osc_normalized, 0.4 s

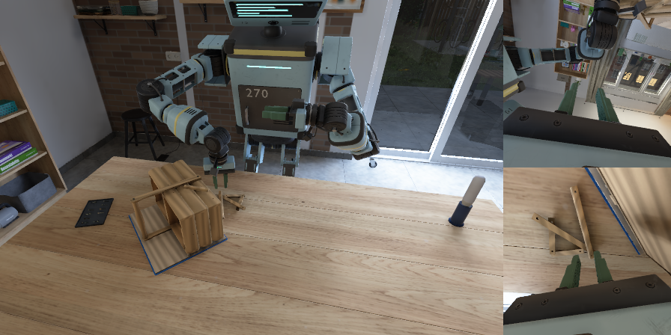R 404 -134 837, -9 -3 -100, 34 -94 0, 26. L 404 40 1150, -1 -100 0, 100 -1 0, 34. Base. Camera 1213 162 1468, -82 -18 -54, -21 98 0

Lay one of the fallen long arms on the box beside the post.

[0.038, 0.009, -0.046, -0.026, -0.017, 0.000, 0.48, 0.000, 0.000, 0.000, 0.000, 0.000, 0.000, 0.37, 0.000, 0.000, 0.000]
